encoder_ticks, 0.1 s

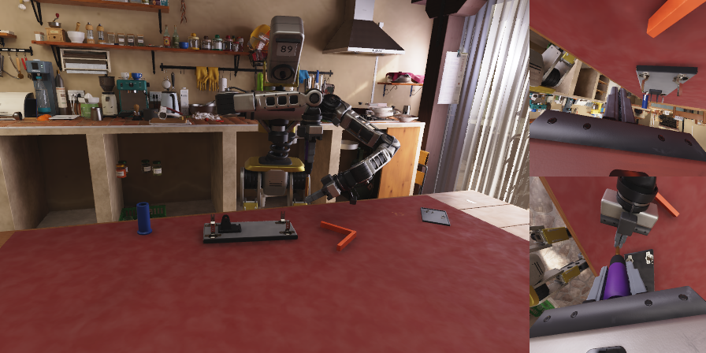R joints 95 1 -84 87 -86 96 -10, 380 80 1007, 0 0 -100, 99 13 0, 30. L joints 48 47 -66 93 116 -68 97, 384 92 853, -28 -76 -58, 94 -34 0, 2. Torso joints 406. Base. Camera 1499 -140 1274, -96 6 -29, 5 100 3
3125,2055,1088,3043,1073,3139,1931,30,2594,2578,1295,3101,3367,1272,3154,2,406,0,0,2048

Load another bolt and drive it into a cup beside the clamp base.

3121,2055,1094,3045,1070,3145,1677,0,2594,2578,1295,3101,3366,1272,3154,0,406,0,0,2048
